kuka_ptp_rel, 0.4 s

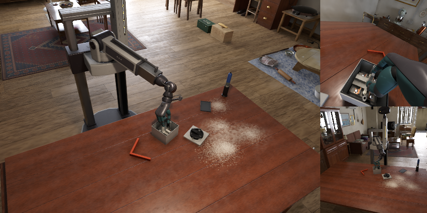R joints -25 78 114 -41 -71 117, 680 167 865, 31 10 -95, 29 -96 -1, 11, tips 15 26 121, 15 69 123, 6 36 87, -9 31 78, -18 32 71. Torso joints 678. Base. Camera 1565 -387 1919, -65 37 -66, 47 88 3

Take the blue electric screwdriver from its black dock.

PTP_REL {A1 -0.02, A2 2.81, A3 -5.7, A4 0.58, A5 -2.13, A6 -1.92}
GRIP(10.7)
